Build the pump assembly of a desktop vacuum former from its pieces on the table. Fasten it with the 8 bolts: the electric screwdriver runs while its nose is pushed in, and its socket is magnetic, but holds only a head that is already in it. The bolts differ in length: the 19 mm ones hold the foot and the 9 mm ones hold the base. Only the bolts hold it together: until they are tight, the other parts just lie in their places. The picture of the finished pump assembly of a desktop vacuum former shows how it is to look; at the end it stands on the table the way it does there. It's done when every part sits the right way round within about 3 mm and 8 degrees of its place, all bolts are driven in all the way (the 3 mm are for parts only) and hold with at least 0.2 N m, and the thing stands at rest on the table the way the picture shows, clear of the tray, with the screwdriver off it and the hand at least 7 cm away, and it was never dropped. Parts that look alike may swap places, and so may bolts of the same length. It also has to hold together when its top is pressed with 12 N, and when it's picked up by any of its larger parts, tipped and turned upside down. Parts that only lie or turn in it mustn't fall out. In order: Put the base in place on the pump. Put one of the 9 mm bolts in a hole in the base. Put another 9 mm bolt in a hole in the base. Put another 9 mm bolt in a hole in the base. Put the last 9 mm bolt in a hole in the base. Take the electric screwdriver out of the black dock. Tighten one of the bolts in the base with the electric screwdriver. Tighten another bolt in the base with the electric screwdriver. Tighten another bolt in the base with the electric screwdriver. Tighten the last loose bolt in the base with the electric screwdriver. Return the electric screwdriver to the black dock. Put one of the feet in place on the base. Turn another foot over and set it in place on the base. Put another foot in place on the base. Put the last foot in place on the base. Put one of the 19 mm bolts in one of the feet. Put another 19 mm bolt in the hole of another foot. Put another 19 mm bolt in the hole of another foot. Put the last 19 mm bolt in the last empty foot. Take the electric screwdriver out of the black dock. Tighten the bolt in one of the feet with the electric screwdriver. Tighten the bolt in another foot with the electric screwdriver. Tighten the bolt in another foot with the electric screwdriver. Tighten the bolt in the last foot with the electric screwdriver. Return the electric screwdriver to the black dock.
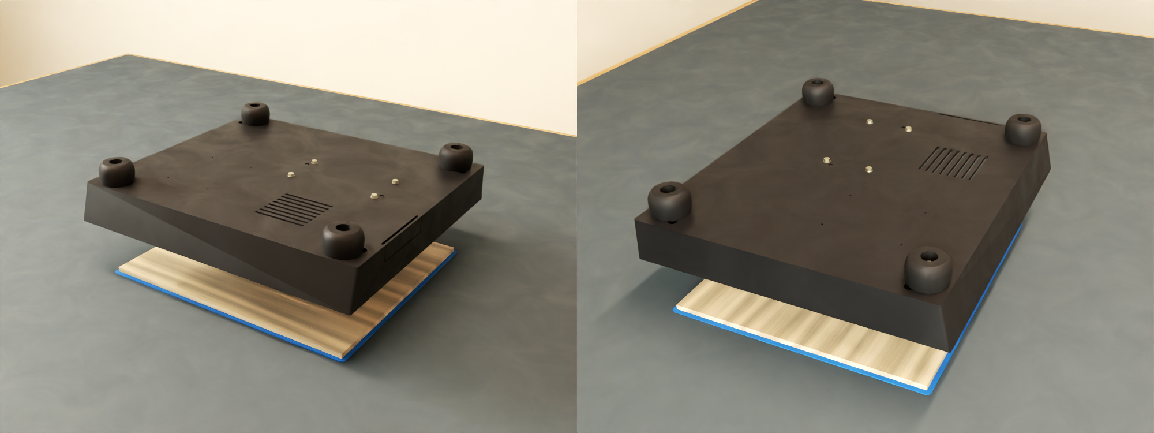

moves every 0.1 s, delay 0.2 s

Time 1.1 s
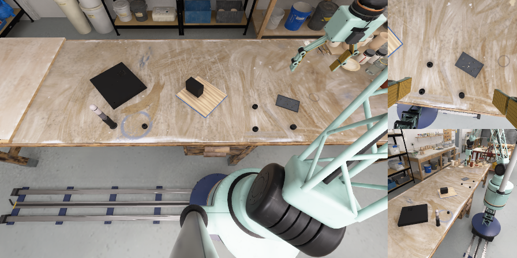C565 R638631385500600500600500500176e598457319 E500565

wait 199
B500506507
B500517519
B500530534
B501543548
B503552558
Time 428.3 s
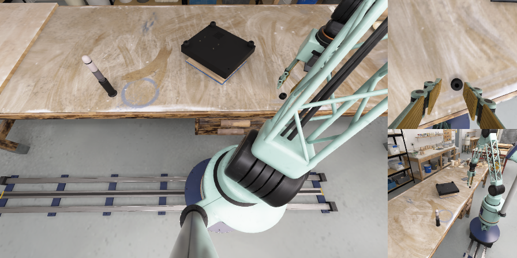C565 R616647372498600501587502451055e589454332 E474565

R500501500
hold
hold
hold
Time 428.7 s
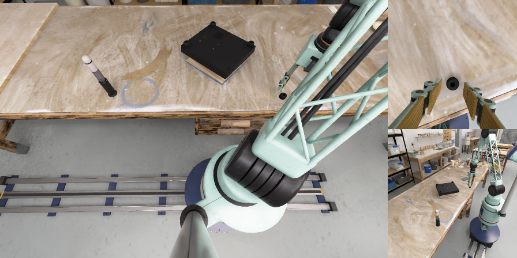C565 R618649370500600501587501450055e591455334 E474565

hold
hold
hold
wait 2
R500502500
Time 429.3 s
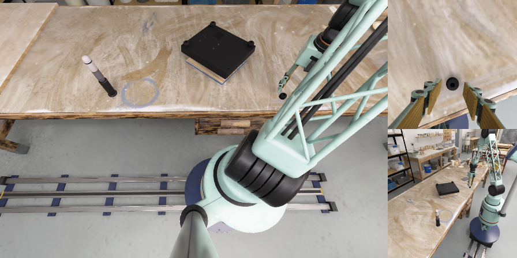C565 R618649370500600500587500450055e591455334 E474565

R500506500
R500511500
R500514500
R500514501
R501512501
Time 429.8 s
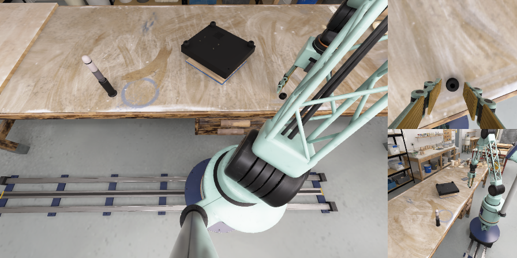C565 R618652370500600500587500450054e593457336 E474565

R500507500
R500503500
hold
hold
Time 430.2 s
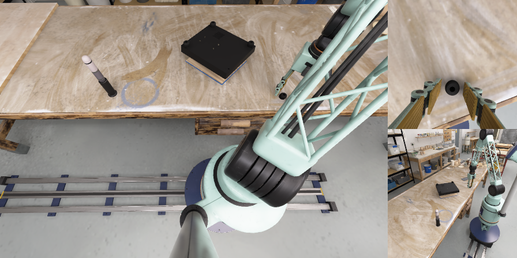C565 R618657370500600500587500450055e596460340 E474565

hold
R500500500500500500477
hold
hold
hold
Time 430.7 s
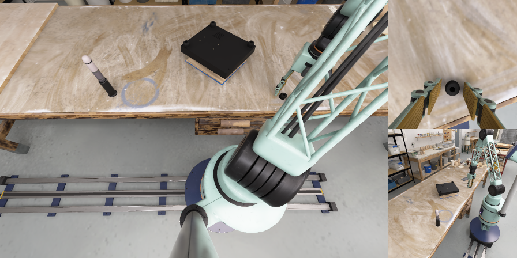C565 R618657370500600500587500450053e596460340 E474565

R500500500500500500496
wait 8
R500499500
R500492500
R497484500500498500500
R489480503500492500500
